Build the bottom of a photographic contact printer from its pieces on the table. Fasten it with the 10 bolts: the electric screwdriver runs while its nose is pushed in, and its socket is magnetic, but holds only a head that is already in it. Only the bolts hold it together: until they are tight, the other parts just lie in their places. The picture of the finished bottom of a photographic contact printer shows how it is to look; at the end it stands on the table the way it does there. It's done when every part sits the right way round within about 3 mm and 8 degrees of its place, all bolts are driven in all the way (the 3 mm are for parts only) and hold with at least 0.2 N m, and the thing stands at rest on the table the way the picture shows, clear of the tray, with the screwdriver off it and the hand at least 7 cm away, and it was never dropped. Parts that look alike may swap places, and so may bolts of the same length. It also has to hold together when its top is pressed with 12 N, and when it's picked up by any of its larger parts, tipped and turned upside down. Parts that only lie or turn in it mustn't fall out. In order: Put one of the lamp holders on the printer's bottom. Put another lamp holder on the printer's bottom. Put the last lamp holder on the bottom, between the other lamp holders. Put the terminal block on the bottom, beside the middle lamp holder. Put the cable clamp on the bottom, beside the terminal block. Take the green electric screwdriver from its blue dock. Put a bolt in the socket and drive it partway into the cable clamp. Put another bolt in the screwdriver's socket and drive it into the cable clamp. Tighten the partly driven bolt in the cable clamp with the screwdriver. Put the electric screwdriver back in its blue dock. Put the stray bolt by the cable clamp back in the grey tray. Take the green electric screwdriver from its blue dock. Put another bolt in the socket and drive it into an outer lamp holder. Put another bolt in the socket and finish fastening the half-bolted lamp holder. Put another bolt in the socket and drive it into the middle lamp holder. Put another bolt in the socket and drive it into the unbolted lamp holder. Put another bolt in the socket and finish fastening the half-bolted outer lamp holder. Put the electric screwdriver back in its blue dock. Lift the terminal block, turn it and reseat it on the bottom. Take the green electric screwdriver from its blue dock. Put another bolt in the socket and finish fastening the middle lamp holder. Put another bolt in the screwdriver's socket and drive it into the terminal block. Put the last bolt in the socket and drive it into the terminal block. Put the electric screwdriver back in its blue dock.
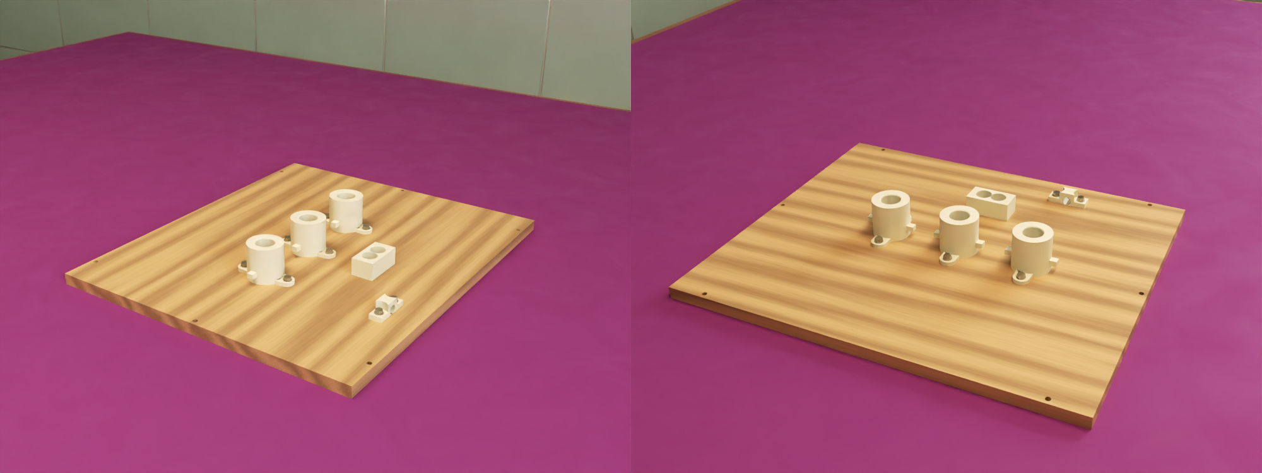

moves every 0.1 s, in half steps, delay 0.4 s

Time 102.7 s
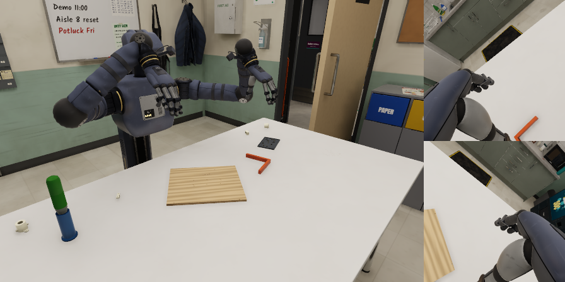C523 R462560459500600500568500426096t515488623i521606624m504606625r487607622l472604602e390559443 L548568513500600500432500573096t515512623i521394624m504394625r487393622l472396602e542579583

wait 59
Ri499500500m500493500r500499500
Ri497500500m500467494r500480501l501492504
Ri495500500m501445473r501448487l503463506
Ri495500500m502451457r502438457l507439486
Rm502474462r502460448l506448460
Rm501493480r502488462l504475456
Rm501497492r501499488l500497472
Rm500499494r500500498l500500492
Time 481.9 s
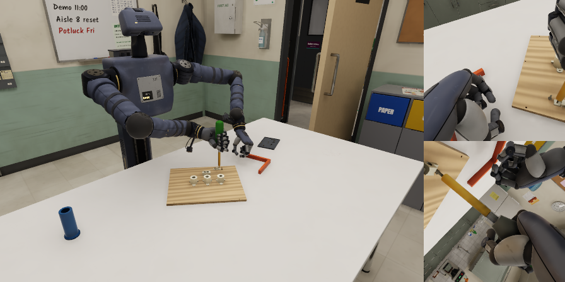C523 R515618501548507412586515548000t536562603i520534572m506533572r491528568l479527568e434580468 L532645530469591471432500573003t518466606i518440608m506457574r490460566l478461560e534569636

hold
R500500500
hold
R498502501503500501500
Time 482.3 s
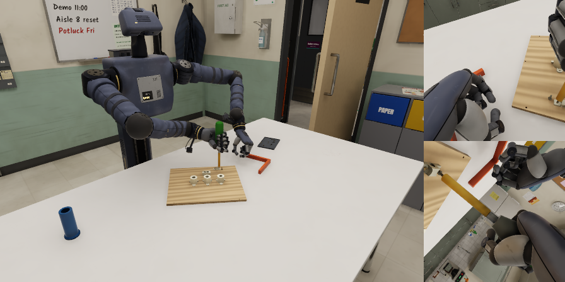C523 R515619501548507412586515548000t536562603i520534572m506533572r491528568l479527568e434580468 L532645530469591471432500573003t518466606i518440608m506457574r490460566l478461560e534569636

hold
Rl500512478
hold
R500498500l500511478
hold
Rl499511478
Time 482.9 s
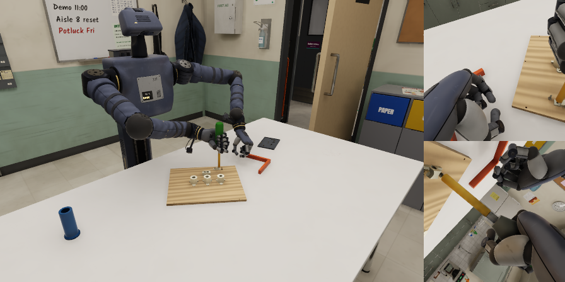C523 R515620501548508412586515548000t536562603i520534572m506533572r491528568l479527568e434581468 L532645530469591471432500573003t518466606i518440608m506457574r490460566l478461560e534569636

hold
hold
hold
hold
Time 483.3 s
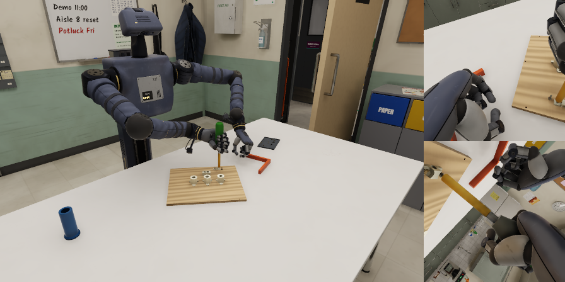C523 R515620501548508412586515548000t536562603i520534572m506533572r491528568l479528568e434581468 L532645530469591471432500573003t518466606i518440608m506457574r490460566l478461560e534569636

hold
Ri501509484
hold
hold
hold
hold
hold
hold
Rm499512483
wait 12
Ri502509483m500512483
hold
hold
hold
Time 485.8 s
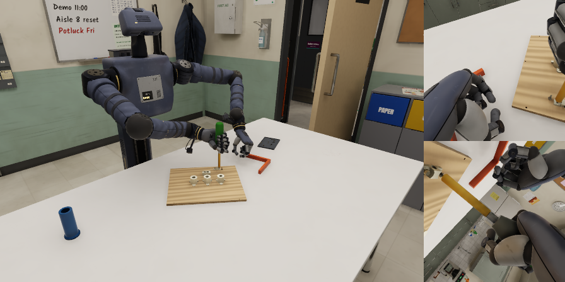C523 R515620501548508412586515548000t536562603i520534572m505533572r491528568l479527568e434581468 L532645530469591471432500573003t518466606i518440608m506457574r490460566l478461560e534569636

R498498501
R496498502l500512478
hold
R498500501
R498502501
R498502501l499511478
hold
R500500500
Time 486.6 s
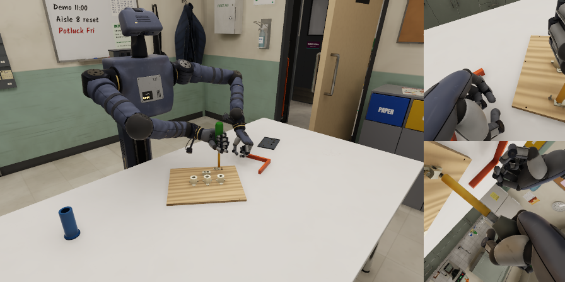C523 R514619501548508412586515548000t536562603i520534572m505533572r491528568l479528568e434581468 L532645530469591471432500573003t518466606i518440608m506457574r490460566l478461560e534569636

R500500500
R500502500
hold
R499500498
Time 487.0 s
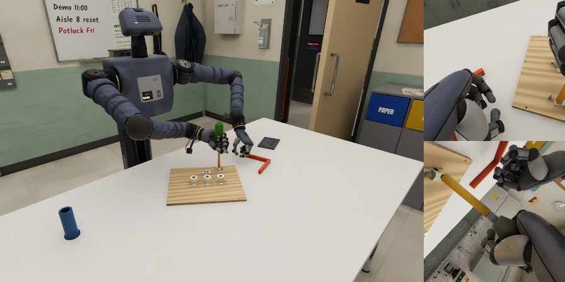C523 R514620501548507412586515548000t536562603i520534572m505533572r491528568l479527568e433581468 L532645530469591471432500573003t518466606i518440608m506457574r490460566l478461560e534569636

Rr497516486
hold
R498500501
hold
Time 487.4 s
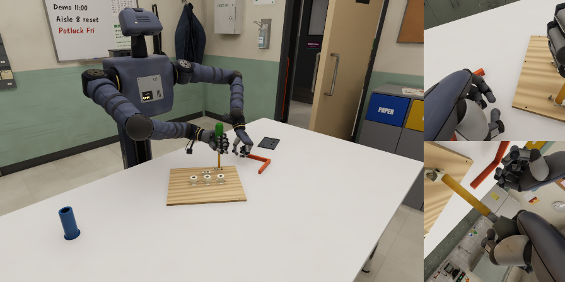C523 R515621501548507412586515548000t536562603i520534572m505533572r491528568l479527568e433581468 L532645530469591471432500573003t518466606i518440608m506457574r490460566l478461560e534569636

hold
hold
hold
hold
Rr498516487
hold
hold
hold
hold
Rr498516486
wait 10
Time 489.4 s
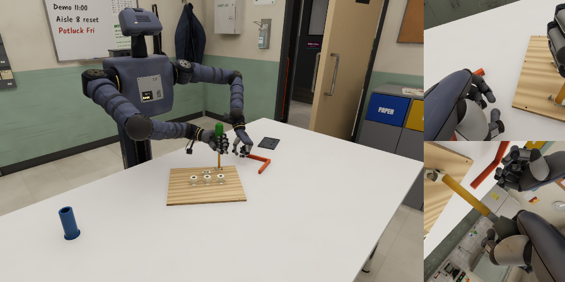C523 R514621501548508412586515548000t536562603i520534573m505533572r491528568l479527568e433582468 L532645530469591471432500573003t518466606i518440608m506457574r490460566l478461560e534569636

Rr498516486
hold
Ri501509484
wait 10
R500500500i502509483
hold
R500504500
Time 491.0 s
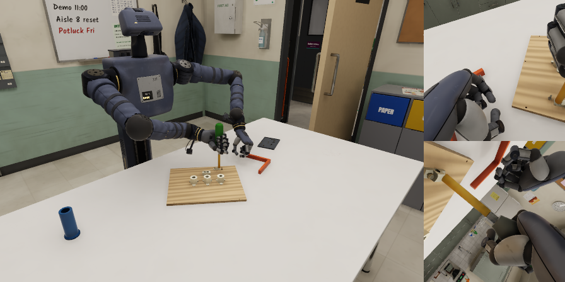C523 R514621501548508412586515548000t536562603i519534573m505533572r491528568l479527568e433582468 L532645530469591471432500573003t518466606i518440608m506457574r490460566l478461560e534569636

R500508500
R499510498
R500508500
Rm500512484e504498503
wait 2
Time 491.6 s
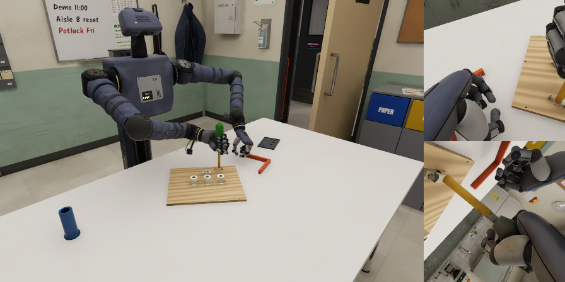C523 R515621501548508412586515548000t536562603i520534572m505533572r491528568l479527568e433582468 L531645530470591471432500573003t518466606i518440608m506457574r490460566l478461560e534569636

R498506501
hold
Rr498516487
hold
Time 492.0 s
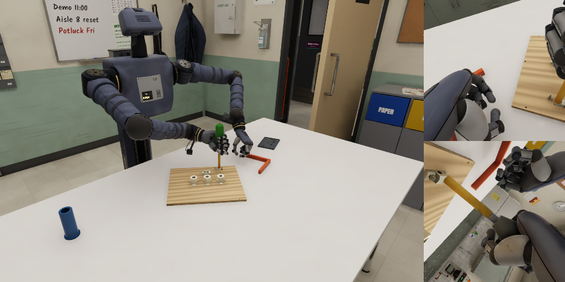C523 R515622501548509413586515548000t536562603i520534573m506533572r491528568l479527568e433581469 L531645530470591471432500573003t518466606i518440608m506457574r490460566l478461560e534569636

hold
hold
hold
R498506501
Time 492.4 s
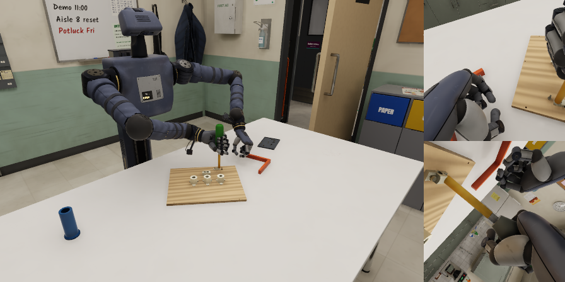C523 R515622501548509413586515549000t536562603i520534573m506533572r491528568l479527568e433581468 L531645530469591471432500573003t518466606i518440608m506457574r490460566l478461560e534569636

Rl500512478
Rm500512483r498516486
R498506501
hold
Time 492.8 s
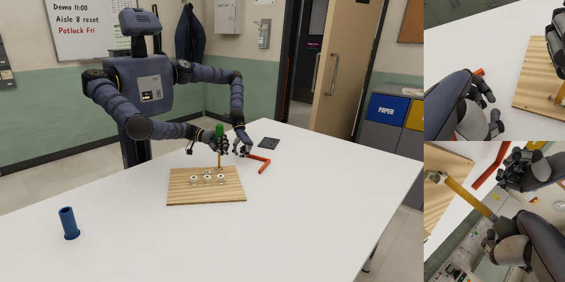C523 R515622501548509413586515548000t536562603i520534573m506533572r491528569l479527568e433581469 L531645530469591471432500573003t518466606i518440608m506457574r490460566l478461560e534569636

Rl500511478
hold
R498506501
hold
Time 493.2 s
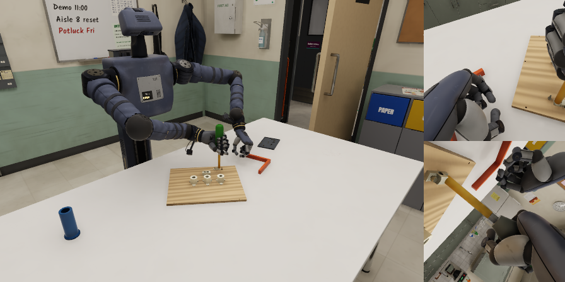C523 R515622501548509413586515548000t536562603i520534573m506533572r491528568l479528568e433582469 L531645530470591471432500573003t518466606i518440608m506457574r490460566l478461560e534569636

Rl499511478
R500506500
hold
hold
